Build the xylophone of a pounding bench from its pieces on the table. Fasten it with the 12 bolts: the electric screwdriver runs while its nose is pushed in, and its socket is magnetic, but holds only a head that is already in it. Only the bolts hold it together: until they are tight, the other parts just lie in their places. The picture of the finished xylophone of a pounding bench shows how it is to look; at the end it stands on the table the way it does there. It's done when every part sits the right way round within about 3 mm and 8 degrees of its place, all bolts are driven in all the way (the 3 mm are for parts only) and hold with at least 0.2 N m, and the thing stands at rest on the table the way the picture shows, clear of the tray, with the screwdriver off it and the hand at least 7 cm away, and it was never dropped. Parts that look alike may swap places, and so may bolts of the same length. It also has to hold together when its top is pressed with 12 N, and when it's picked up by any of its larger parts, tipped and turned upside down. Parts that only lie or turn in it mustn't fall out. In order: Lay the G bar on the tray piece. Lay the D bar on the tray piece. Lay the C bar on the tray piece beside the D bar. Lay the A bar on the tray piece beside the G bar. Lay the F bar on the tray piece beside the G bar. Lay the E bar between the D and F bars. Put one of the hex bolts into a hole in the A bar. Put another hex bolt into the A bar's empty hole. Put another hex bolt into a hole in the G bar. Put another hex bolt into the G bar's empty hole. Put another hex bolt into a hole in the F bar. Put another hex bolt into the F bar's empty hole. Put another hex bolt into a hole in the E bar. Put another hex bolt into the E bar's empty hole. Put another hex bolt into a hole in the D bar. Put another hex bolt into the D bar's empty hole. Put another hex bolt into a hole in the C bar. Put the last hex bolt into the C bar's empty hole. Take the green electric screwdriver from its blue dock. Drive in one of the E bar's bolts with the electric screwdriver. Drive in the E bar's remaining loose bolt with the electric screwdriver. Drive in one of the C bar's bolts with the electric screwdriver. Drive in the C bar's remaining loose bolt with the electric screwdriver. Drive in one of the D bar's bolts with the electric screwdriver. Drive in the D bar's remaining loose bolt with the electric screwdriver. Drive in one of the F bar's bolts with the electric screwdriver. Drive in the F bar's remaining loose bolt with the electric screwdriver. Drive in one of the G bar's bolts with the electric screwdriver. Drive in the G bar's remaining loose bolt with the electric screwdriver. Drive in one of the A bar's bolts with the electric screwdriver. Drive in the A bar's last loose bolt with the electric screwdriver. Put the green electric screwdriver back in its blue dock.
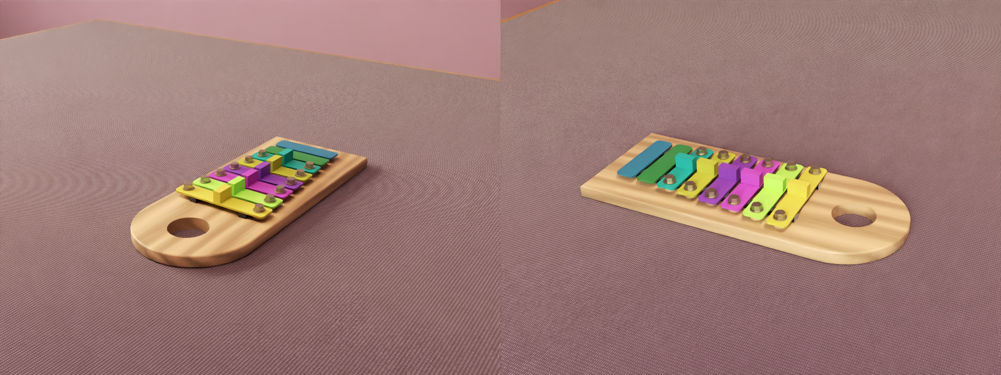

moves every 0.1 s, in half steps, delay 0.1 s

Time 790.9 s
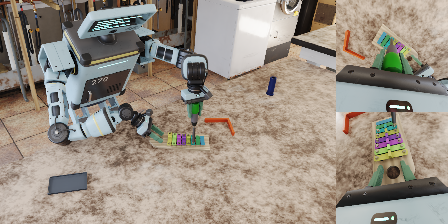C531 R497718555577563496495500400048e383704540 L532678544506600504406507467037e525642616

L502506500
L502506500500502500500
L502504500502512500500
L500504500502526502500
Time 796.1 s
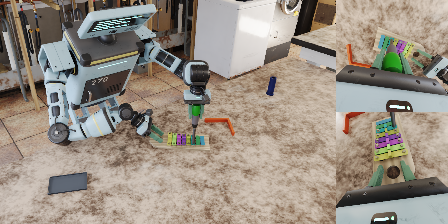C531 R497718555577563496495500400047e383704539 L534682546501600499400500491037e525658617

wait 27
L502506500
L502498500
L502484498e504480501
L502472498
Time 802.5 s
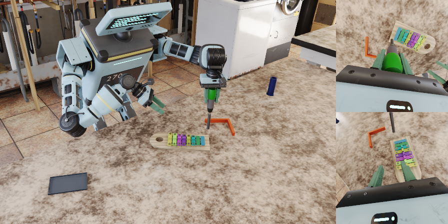C531 R501686572577564496495500400047e402692546 L554669562501600499400501491037e548643635

B500538500
B499538500
B499538500
B500538500
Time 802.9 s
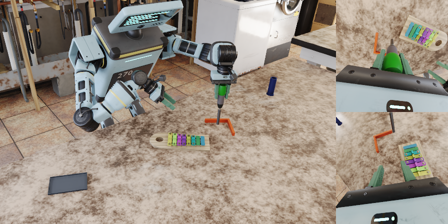C531 R514686582577564496495500400047e415692557 L567669572501600499400501491037e561643645

B500537501
B500535501
B500533500
B500530500
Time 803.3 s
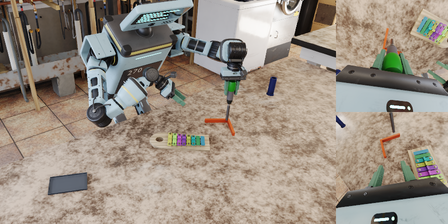C531 R526686592577564496495500400047e427692566 L580669582501600499400500491037e573643655

B500527500
B500523500
B500520500
B500517500
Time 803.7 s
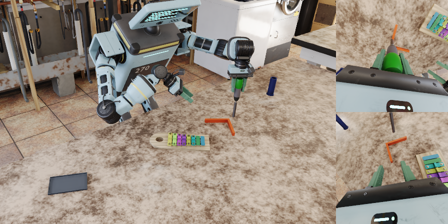C531 R535686599577564496495500400047e435692572 L588669589501600499400500491037e581643661

B500513500
B500509500
hold
hold
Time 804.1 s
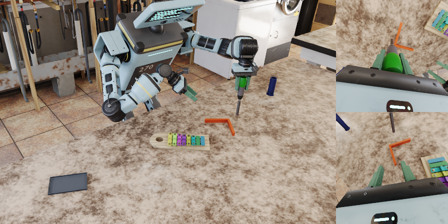C531 R539686602577564496495500400047e438692575 L593669592501600499400500491037e584643664

hold
hold
hold
hold
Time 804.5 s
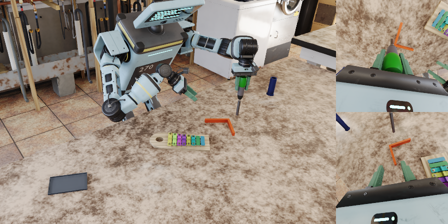C531 R539686602577564496495500400047e438692575 L592669592501600499400501491037e584643664

hold
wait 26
L505496507500496500500
L513494517500492500500
L527492533500484500500e531492534
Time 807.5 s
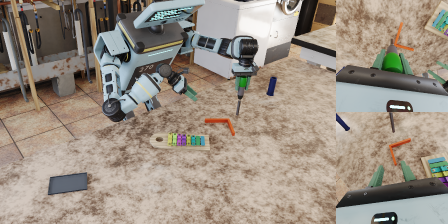C531 R539686602577564496495500400047e438692575 L593668593501600499401501489037e585643665

L539490547500476500500e544482550
Re500498502 L548486561500470500500e550476565
L553482568500466502500e546468573
Re493492503 L555480570500464502500e543460579
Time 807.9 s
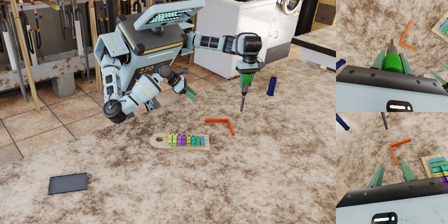C531 R539686602577564496495500400047e438691575 L602666604501600499404501471037e595638678

L556490573502462500500e537464578
Re505504497 L556486573500464500500e531464576
L556480573498464500500e526468575
L558492575502464500500
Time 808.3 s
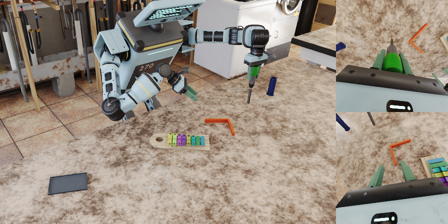C531 R539687602576564496495500400047e438692575 L614664620501600499416500446037e602632695

L558480573500464500500
L556486573500464500500
L557486571500464500500e513496555
Re500500502 L557486571500462500500
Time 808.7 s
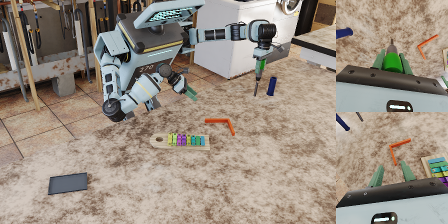C531 R539686602577564496495500400047e438691575 L626661635501600499434500425037e606631707

L556484573500462500500e506494550
Re504506499 L554488572502464500500
L555480570500464500500
L555484570500464500500
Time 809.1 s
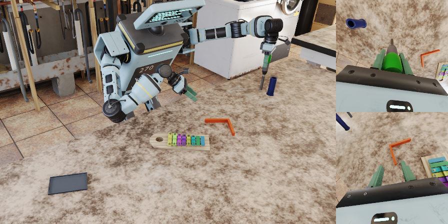C531 R539686602577564496495500400047e438692575 L638658651501600500457500410037e607630717

L556488573500462500500
L556486573500464500500
L555486570500464500500
L553486570500464498500
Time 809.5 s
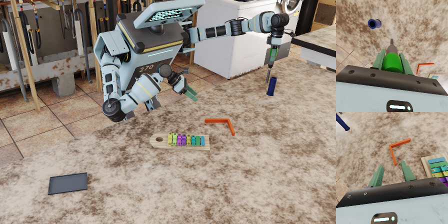C531 R539686602577564496495500400047e438692575 L650656667500600500483500401037e607630724

L551486570500464498500
L546492563500468500500
L538500549500474500500
L527508531500482498500
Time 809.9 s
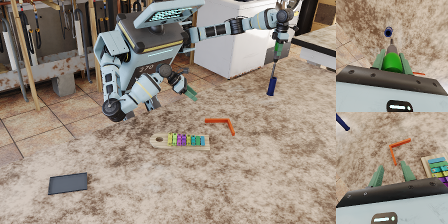C531 R539686602577564496495500400047e438692575 L660654681500600500508500400037e607630727

L515514519500490498500
L505510509
hold
hold
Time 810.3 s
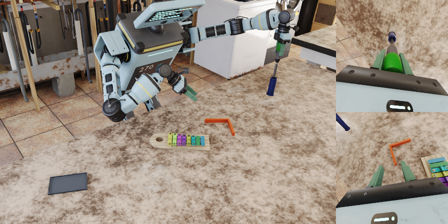C531 R539686602577564496495500400047e438692575 L663657684501600500515500401037e607631729

L500498500
hold
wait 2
L498498498
hold
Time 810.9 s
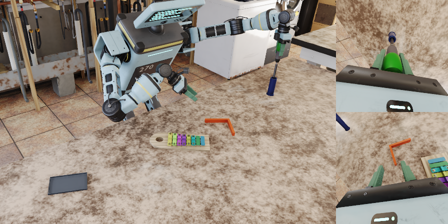C531 R539686602577564496495500400047e438692575 L664657684501600500514500401037e607631729

hold
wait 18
L500500500
L500504500
L500514500
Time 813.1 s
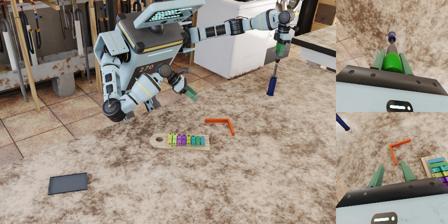C531 R539686602577564496495500400047e438692575 L664657684501600500514500401037e607631729

L500524500e501506508
Re500500500 L502540502
L500552502
L500560500
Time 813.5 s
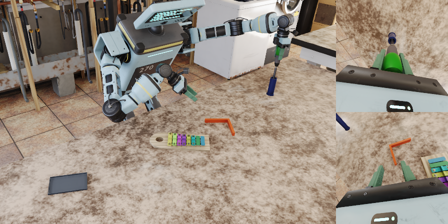C531 R539686602577564496495500400047e438692575 L664665684501600500514500401037e607634732

L500568500
L500562500
L500552502
L500540502
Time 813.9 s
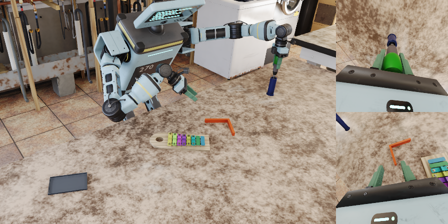C531 R539686602577564496495500400047e438692575 L664679684501600500515500401037e607640736

L498528500
L498518498
L500512498
L500506500
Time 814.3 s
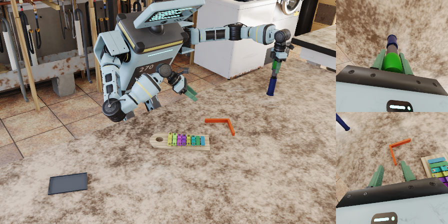C531 R539686602577564496495500400047e438692575 L664685684501600500514500401037e608642736

hold
hold
L498500500502500502500
hold
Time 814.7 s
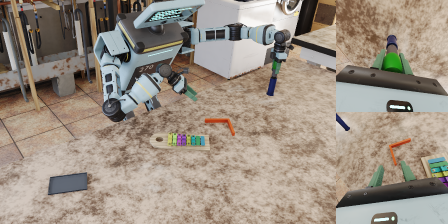C531 R539686602577564496495500400047e438692575 L664685684501600500514500401037e608642736

hold
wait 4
L498502500500500500525
hold
hold
